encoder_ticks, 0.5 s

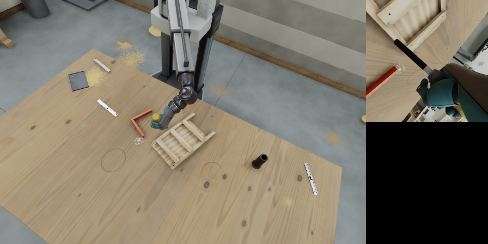R joints -37 79 207 -60 -64 -14, 738 284 146, 35 -88 -32, 76 47 -44, 0, tips 36 65 102, 19 31 74, 5 29 74, -9 26 68, -20 27 67. Torso joints 660. Base. Camera 1124 621 943, -50 -21 -84, -49 87 7
1629,2951,207,1368,1318,1888,0,36,65,102,19,31,74,5,29,74,-9,26,68,-20,27,67,660,0,0,2048

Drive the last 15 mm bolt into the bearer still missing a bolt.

1691,2957,164,1328,1259,1921,0,34,67,101,21,31,68,5,29,74,-8,27,58,-18,29,52,660,0,0,2048
